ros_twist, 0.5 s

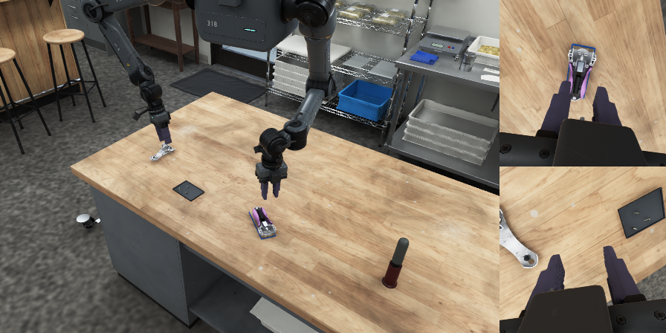R 60 -342 154, 8 26 -96, 47 84 26, 50. L 244 219 201, 0 0 -100, 68 -73 0, 30. Base. Camera 1221 581 1077, -73 -33 -59, -42 91 2

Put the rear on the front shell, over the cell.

right_twist: {linear: {x: -0.147, y: -0.139, z: -0.082}, angular: {x: -0.50, y: -0.17, z: 0.63}}
right_gripper: {position: 0.050}
left_twist: {linear: {x: 0.000, y: 0.000, z: 0.000}, angular: {x: 0.00, y: 0.00, z: 0.00}}
left_gripper: {position: 0.030}
cmd_vel: {linear: {x: 0.000, y: 0.000}, angular: {z: 0.000}}
